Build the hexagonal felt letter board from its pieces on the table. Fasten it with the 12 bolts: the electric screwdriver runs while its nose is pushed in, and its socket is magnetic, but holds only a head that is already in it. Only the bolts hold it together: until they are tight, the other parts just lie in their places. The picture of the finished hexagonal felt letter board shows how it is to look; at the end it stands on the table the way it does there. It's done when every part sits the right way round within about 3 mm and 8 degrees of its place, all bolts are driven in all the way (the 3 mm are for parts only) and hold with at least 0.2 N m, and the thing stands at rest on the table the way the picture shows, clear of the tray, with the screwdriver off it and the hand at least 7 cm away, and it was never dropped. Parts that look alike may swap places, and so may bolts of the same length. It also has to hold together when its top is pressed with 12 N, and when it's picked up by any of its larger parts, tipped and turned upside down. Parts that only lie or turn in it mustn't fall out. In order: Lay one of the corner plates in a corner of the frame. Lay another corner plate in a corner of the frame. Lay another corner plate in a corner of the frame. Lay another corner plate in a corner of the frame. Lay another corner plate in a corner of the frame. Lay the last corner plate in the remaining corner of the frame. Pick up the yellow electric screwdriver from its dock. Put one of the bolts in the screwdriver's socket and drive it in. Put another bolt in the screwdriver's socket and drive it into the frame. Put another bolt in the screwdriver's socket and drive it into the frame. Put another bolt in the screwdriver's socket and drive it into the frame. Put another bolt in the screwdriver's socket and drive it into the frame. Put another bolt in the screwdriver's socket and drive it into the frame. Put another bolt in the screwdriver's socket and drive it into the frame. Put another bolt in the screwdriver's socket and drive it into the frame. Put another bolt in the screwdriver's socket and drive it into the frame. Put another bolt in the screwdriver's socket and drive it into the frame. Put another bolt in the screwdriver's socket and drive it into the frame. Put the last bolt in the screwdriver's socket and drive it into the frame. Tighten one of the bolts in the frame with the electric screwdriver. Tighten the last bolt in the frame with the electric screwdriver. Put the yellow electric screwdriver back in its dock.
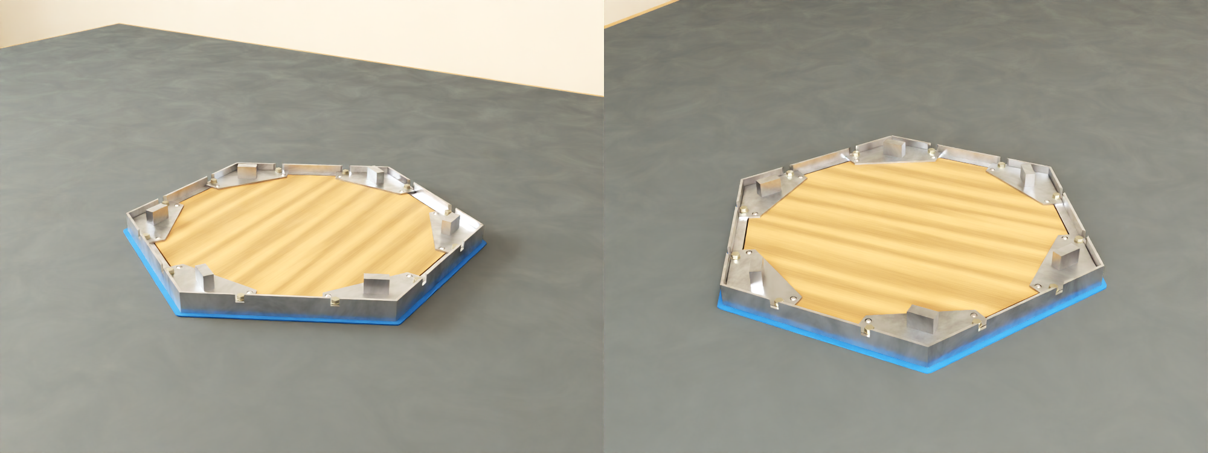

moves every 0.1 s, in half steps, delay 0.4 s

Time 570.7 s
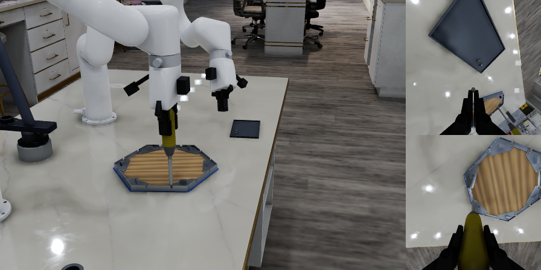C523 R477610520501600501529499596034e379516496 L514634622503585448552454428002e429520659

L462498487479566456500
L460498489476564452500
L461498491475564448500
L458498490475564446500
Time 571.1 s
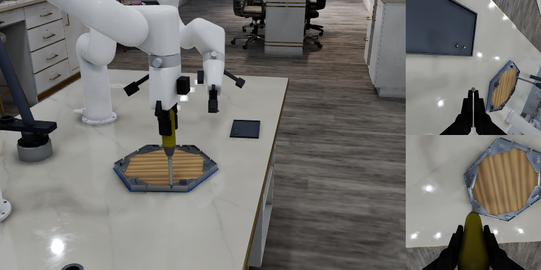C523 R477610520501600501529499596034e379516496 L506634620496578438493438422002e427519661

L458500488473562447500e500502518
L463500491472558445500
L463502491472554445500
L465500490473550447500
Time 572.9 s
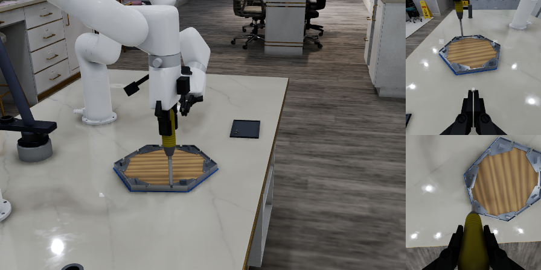C523 R477610520501600501529499596034e379516496 L482633614481552417403500523002e426520668

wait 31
R502498500
R504494499
hold
R502496501
R503498503
R500500502
R500500500
hold
R500498500
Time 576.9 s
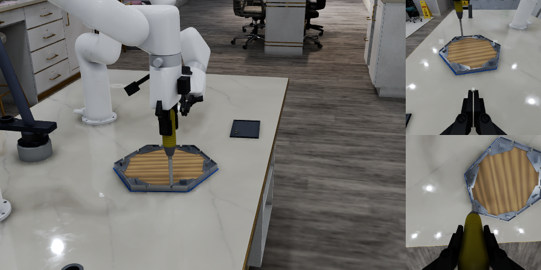C523 R478609520501600500529499596034e379516496 L482633614481552417403500523002e426520668

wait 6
R500500500
R500502500
R498504500
R498504500
hold
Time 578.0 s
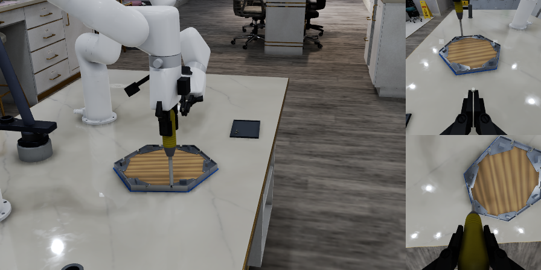C523 R478610520501600501529499596034e379516496 L482633614481552417403500523002e426520668

hold
hold
hold
hold
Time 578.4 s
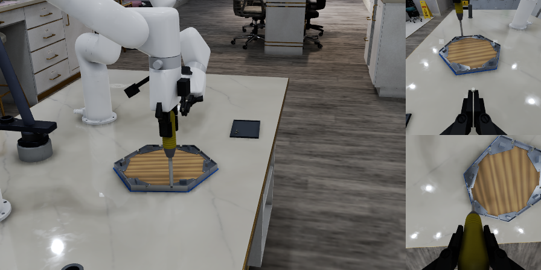C523 R478611520501600500529499596034e379516496 L482633614481552417403500523002e426520668

hold
R500504500500500502500
R500508500
R498510500
R498512499500500502500
hold
R498510500
R496508501
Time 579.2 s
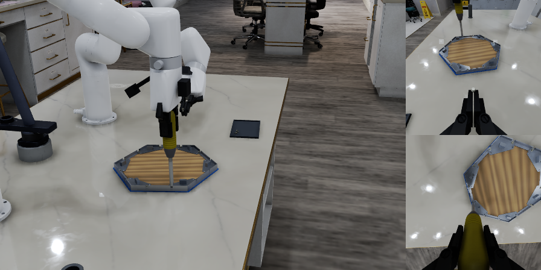C523 R478611520501600500529499596034e380516496 L482633614481552417403500523002e426520668

hold
hold
R496510501
hold
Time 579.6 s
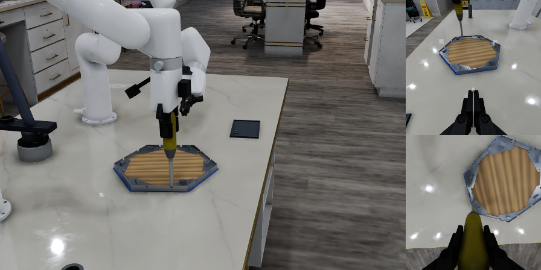C523 R478611520500600500529499596034e380516496 L482633614481552417403500523002e426520668

hold
hold
R496510501
hold
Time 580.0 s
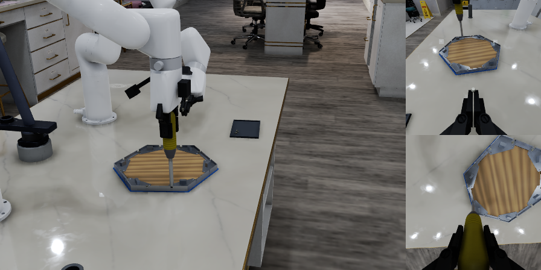C523 R478612520501600500529500596034e380516496 L482633614481552417403500523002e426520668

hold
hold
R498510500
hold
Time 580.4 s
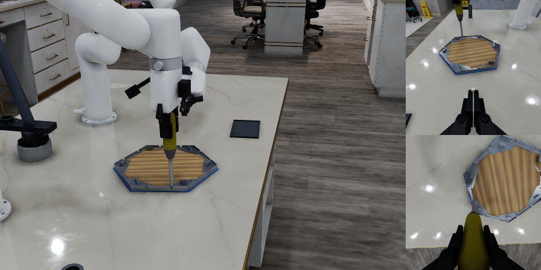C523 R478612520501600500529500596034e380516496 L482633614481552417403500523002e426520668

hold
hold
hold
hold
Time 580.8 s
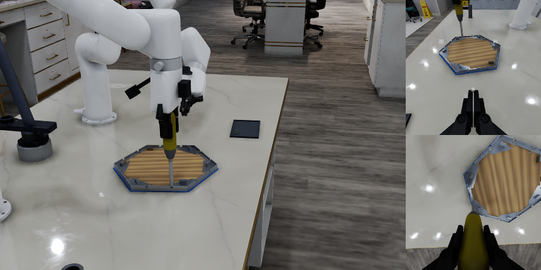C523 R478612520500600500529500596034e380516496 L482633614481552417403500523002e426520668

hold
hold
R496508499
hold
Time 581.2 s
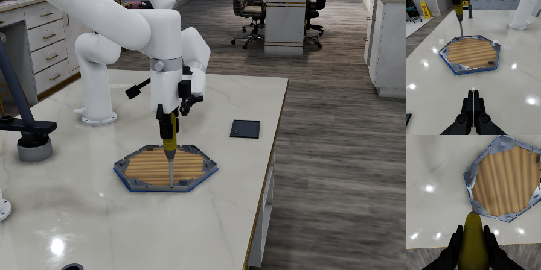C523 R478612520500600500529500596034e380516496 L482633614481552417403500523002e426520668

hold
R496502501
R496496501500500500500
R496496501
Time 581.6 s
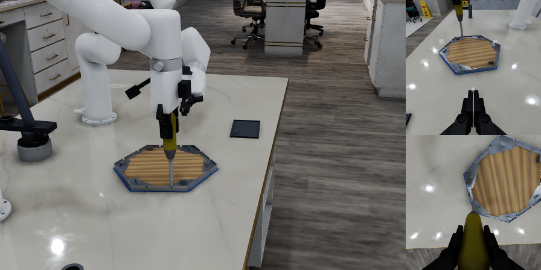C523 R478612520501600500529500596034e380516496 L482633614481552417403500523002e426520668

R498496500
R500498502
R500500502
hold
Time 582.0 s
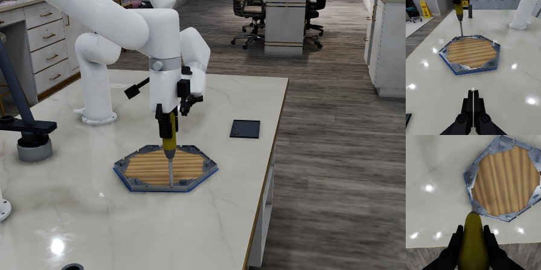C523 R477611520502600500529499596034e379516496 L482633614481552417403500523002e426520668

hold
hold
hold
hold
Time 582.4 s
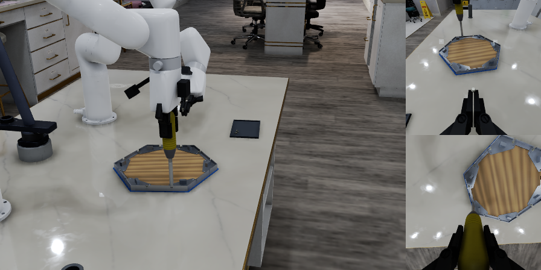C523 R478612520501600500529500596034e380516496 L482633614481552417403500523002e426520668

hold
R500498500502506501500
R500498502502540501500
R499496502502582501500
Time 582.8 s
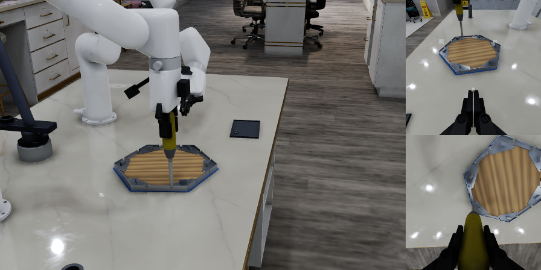C523 R478612521501600500529500596034e380516496 L482633614481552417403500523002e426520668

R499496502502604501500
R499496502502608500500
R500496502502606501500
R500496502502608501500
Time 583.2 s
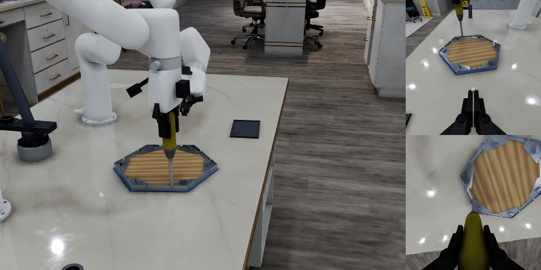C523 R478612521501600500556500583034e380516496 L482633614481552417403500523002e426520668

R500496502502608501500
R498496500502610500500
R498496500502606500500
R498496499504610501500
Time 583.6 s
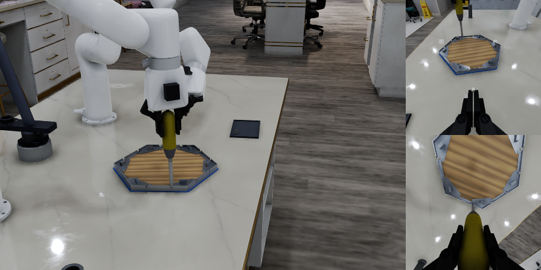C523 R478612521501600499596499528034e379516496 L482633614481552417403500523002e426520668

R500496500502610501500
R498496500502608501500
R499496502502608501500
R498496500502608501500
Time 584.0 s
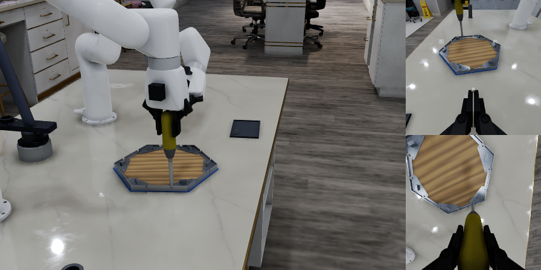C523 R478612520501600498586498450034e379516496 L482633614481552417403500523002e426520668

R500498502502610501500
R500498502502606501500
R500498502502608501500
R499498502502608501500
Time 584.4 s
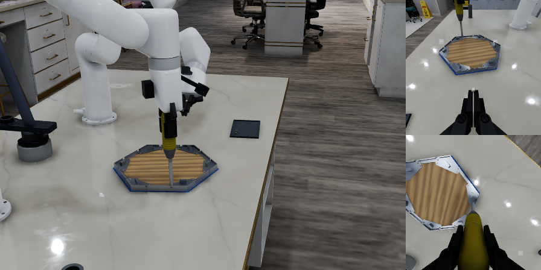C523 R478612520500600498513498401034e380516496 L482633614481552417403500523002e426520668

R500498502502606501500
R500500502502610501500
R500498502502608501500
R500498502502608500500
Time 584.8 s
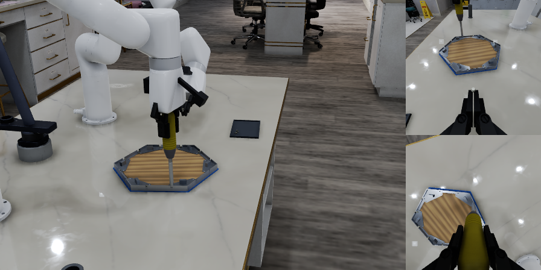C523 R478612520500600499446499416034e380516496 L482633614481552417403500523002e426520668

R499498502502608500500
R500498500502610500500
R500498500504610501500
R500498500504606501500
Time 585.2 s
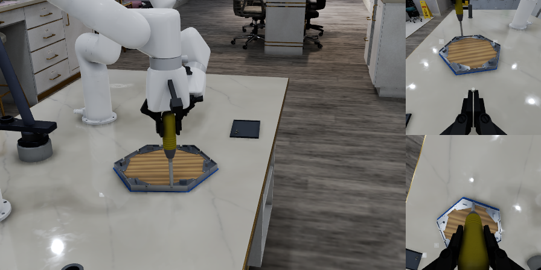C523 R478612520499600499402499480034e380516496 L482633614481552417403500523002e426520668

R500500500502566501500
R499504502502528501500
R498512500
R496520501
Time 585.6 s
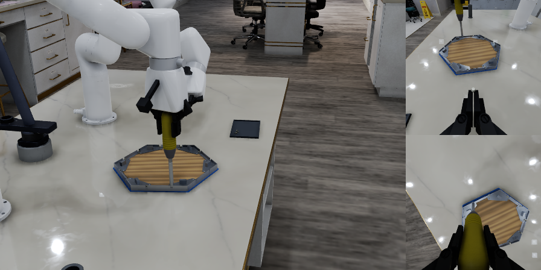C523 R477612520500600500418500557034e380516496 L482633614481552417403500523002e426520668

R498510500
R499494502
R499492502
hold
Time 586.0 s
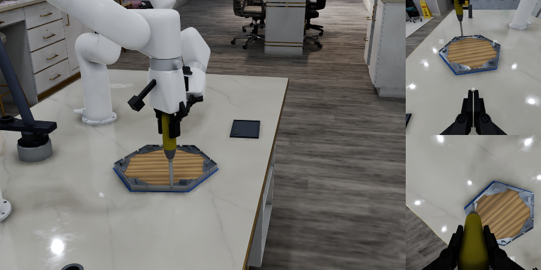C523 R478612520500600500432500573034e380516496 L482633614481552417403500523002e426520668

hold
hold
hold
hold
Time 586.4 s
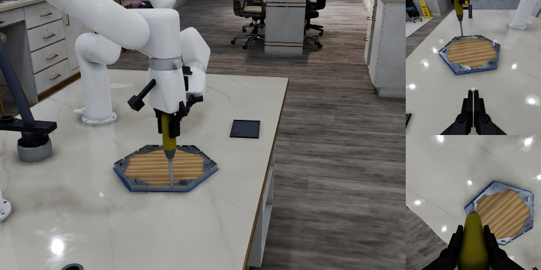C523 R477612520500600500432500573034e380516496 L482633614481552417403500523002e426520668

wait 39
R498496500
R500492500
R500488502502496501500
R500482502500488502500
R500482502500472500500
R501488498500446500500
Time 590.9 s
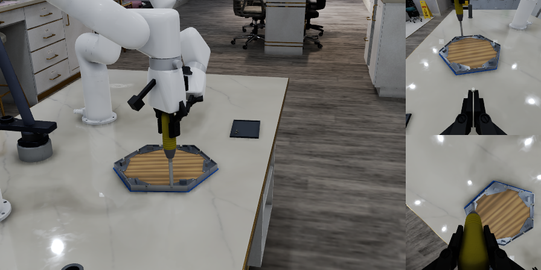C523 R477611520500600500432500573034e380516496 L482633614481552417403500523002e426520668

R501492498500424500500
R500492498500408500500
R500488498500396498500
R501488498500392498500
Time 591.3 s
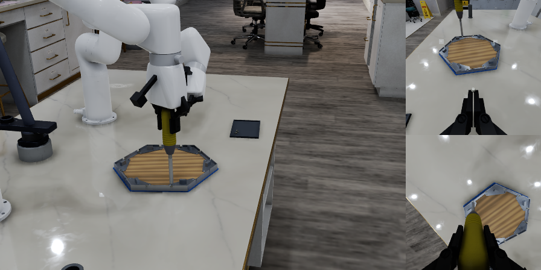C523 R478609521500600501421500561034e379516496 L482633614481552417403500523002e426520668

R500490498500390500500
R500488500498392500500
R500486502498392500500
R500486502500392500500
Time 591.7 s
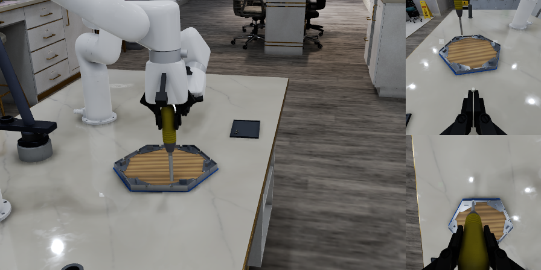C523 R478607520500600500401500486034e378516496 L482633614481552417403500523002e426520668

R500488500500390500500
R498488500500392500500
R499486502500392500500
R499486504500392500500
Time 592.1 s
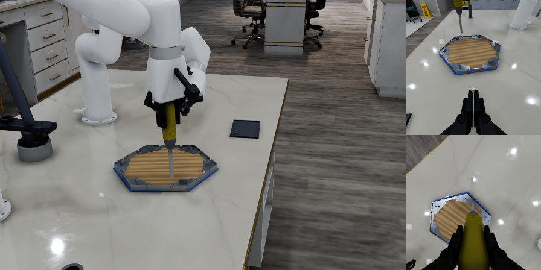C523 R478605520499600499434499425034e378516496 L482633614481552417403500523002e426520668

R499484513500390500500
R499484539500392502500
R500480568500390500500
R495478590498392500500
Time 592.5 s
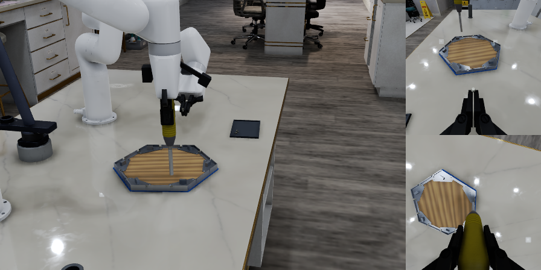C523 R478602521500600499519499402034e377515496 L482633614481552417403500523002e426520668

R494474596500394500500
R494472602500392500500
R495472600500392500500 L500500498
R499470605500390500500 L497500488
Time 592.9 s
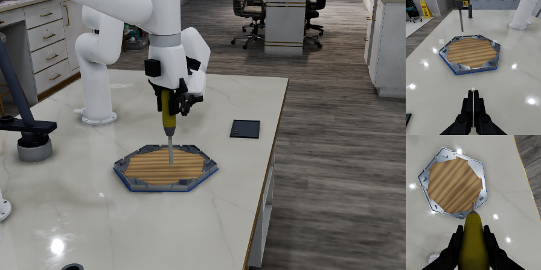C523 R478599531500600499578499438034e378516497 L482633614481552417403500523002e426520668

R502468602500392500500 L494498475
R500468603502390500500 L489498453
R498470601502394500500 L486498442
R498476603500398500500 L482500436
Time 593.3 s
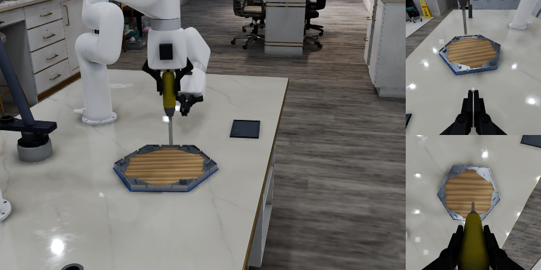C523 R477594553500600499599500513034e383517501 L482633614481552417403500523002e426520668

R497486597500412500500e542530545 L490500449
R504496583500438500500 L491500463
R505506565500468498500 L495500481
R506508544501486498500 L498498490
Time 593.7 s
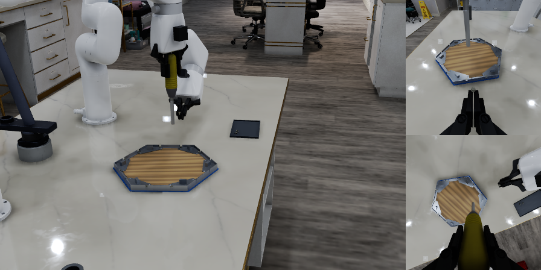C523 R476587578500600500552500585034e394522509 L480633602480552417403500523002e426519663

R505504528
R505500511
hold
hold
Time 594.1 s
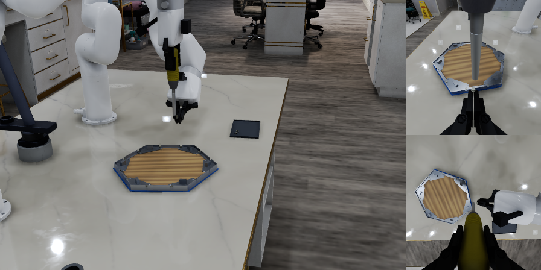C523 R476588592501600500523500597034e400528517 L478633596480552417403500523002e426519662

R500496498500500500500
hold
hold
hold
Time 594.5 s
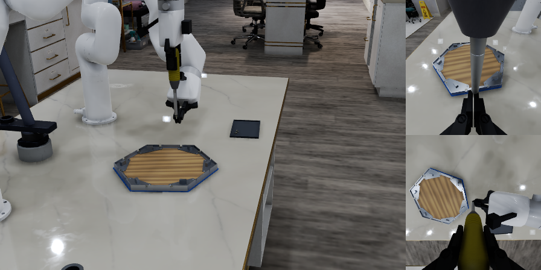C523 R477588593501600501523499597034e401529518 L478633597481552417403500523002e426519662

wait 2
R501500498
R503502495
R503502495
R502500500
R500500502
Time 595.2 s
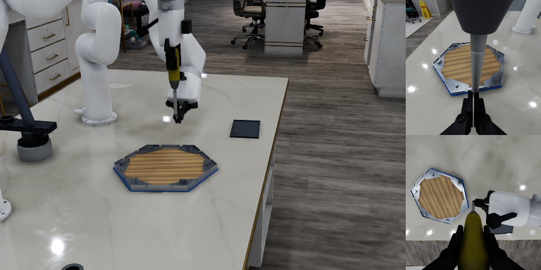C523 R477588593501600501523499597034e401528518 L478633597481552417403500523002e426519662

R500502502500512500500
R500502500500550500500
R500502500500586500500
R502500500500602500500
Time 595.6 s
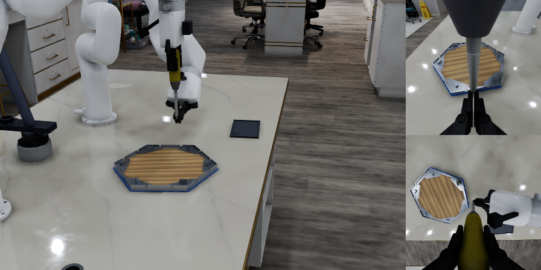C523 R478589593501600500523499597034e401529517 L478633597481552417403500523002e426519662

R500500500500604500500
R500498498502604500500
R500498500502582500500
R500498500500516500500
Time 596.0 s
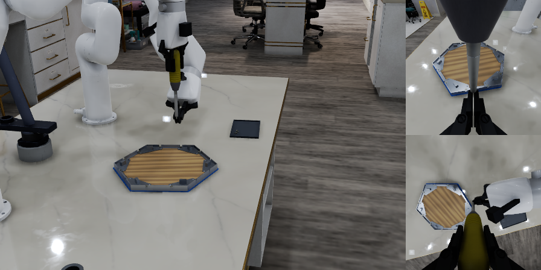C523 R478589593501600500562500578034e401529518 L478633597481552417403500523002e426519662

R500498502500454500500
R500498500500428500500
R500498500500424500500
R500498500500424500500
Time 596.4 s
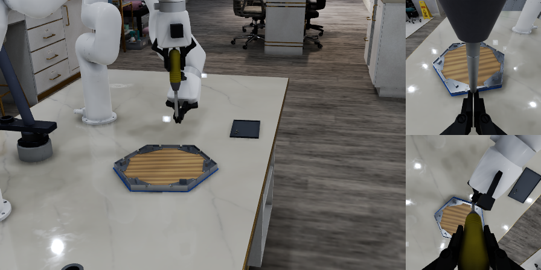C523 R478589593501600499595499531034e400529520 L478633597481552417403500523002e426519662

R500498500500424500500
R500498500500426500500
R500500500500430500500
R500500500500436500500
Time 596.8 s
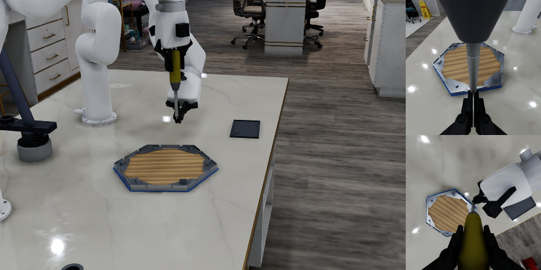C523 R478589593501600500570499571034e400529519 L478633597481552417403500523002e426519662

R500500500500452500500
R500500498500494500500
R500500498500526500500
R500500498500522500500
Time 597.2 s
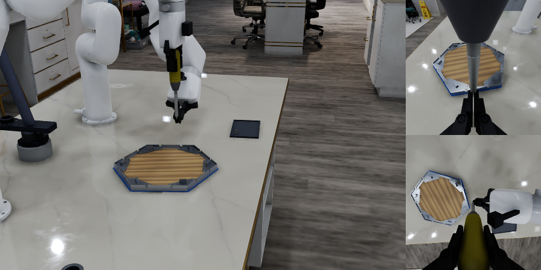C523 R478589593501600500519499598034e402529517 L478633597481552417403500523002e426519662

R500500500
hold
hold
hold
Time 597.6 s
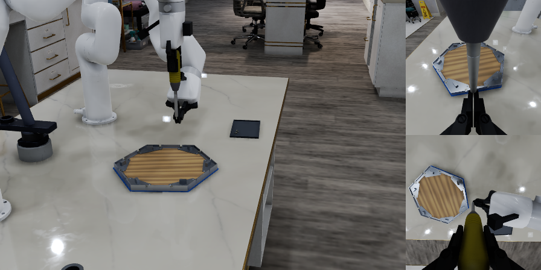C523 R478590592501600501522499598034e402529517 L478633597481552417403500523002e426519662

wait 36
L500500500500500500514
L500500500500500500506
hold
hold
hold
hold
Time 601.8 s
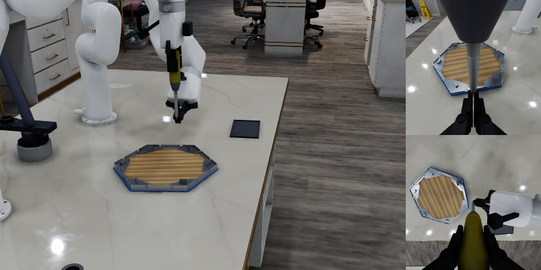C523 R478590593501600501523499597034e402529517 L478633597481552417403500523002e426519662

hold
hold
hold
hold
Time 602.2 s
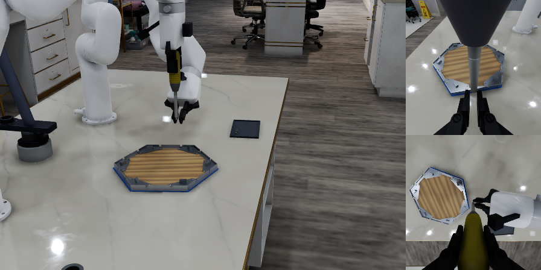C523 R477590592501600500523499597034e402529517 L478633597481552417403500523012e426519662

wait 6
R499496496 L501500504
R499496486 L503500514
R499496471 L507500529
R503498452 L512500551
R507504437 L522502565507498502500
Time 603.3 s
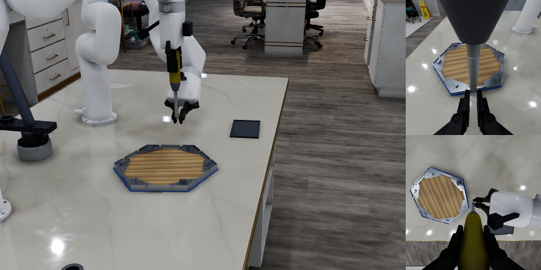C523 R478590593501600501523499597034e402529517 L478633597481552417403500523012e426519662

R515512418500502500500 L544502572524492513500
R522518406 L558500562543488523503
R529518400500502500500 L568500541559480529503
R529518400 L568500518569476529503
